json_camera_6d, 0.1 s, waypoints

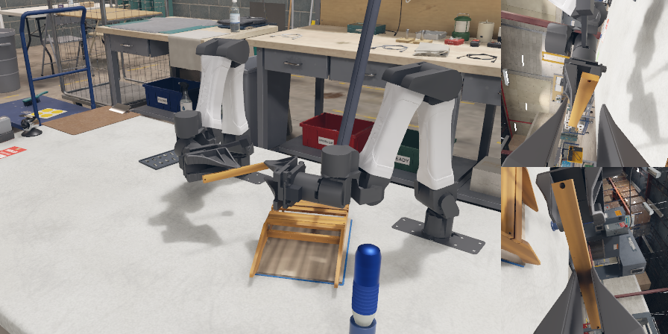R -32 7 1183, 49 33 -81, -1 -92 -38, 15. L 42 8 1181, -88 -17 45, 2 92 38, 36. Camera 618, -2 -92 -38
{"right": {"position": [-0.032, 0.007, 1.183], "rotation": [0.874, -0.195, 0.445, -0.010, -0.923, -0.385], "gripper": 0.015}, "left": {"position": [0.042, 0.008, 1.181], "rotation": [0.481, -0.342, 0.807, 0.016, 0.924, 0.382], "gripper": 0.036}}

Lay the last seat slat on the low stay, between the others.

{"right": {"position": [-0.032, 0.005, 1.183], "rotation": [0.877, -0.188, 0.442, -0.004, -0.923, -0.385], "gripper": 0.005}, "left": {"position": [0.041, 0.008, 1.181], "rotation": [0.477, -0.347, 0.807, 0.022, 0.923, 0.384], "gripper": 0.036}}
